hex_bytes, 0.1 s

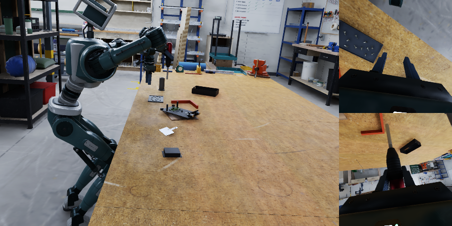R 16 224 1845, 69 61 39, -49 0 87, 34. L -117 424 2033, 0 100 0, -34 0 94, 46. Base. Camera 511, 2 30 95, 100 -6 0

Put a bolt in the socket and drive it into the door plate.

800800800800800800FFC80080080080080080093F7FF8067E9
